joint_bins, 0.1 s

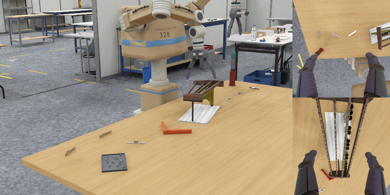R joints 109 17 -113 99 -68 9 155, 414 -156 203, 9 3 -100, 95 29 10, 126, tips 0 -74 146, 0 74 147. L joints 145 27 -128 102 -72 44 -114, 379 266 383, 0 0 -100, 0 -100 0, 126, tips 0 75 146, 0 -74 147. Torso joints 530. Base. Camera 1466 -1803 640, -63 73 -27, 76 65 -3

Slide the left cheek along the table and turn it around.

125 127 127 127 130 125 128 255 128 128 128 128 128 128 128 128 128 128 128 128 128 255 128 128 128 128 128 128 128 128 128 128
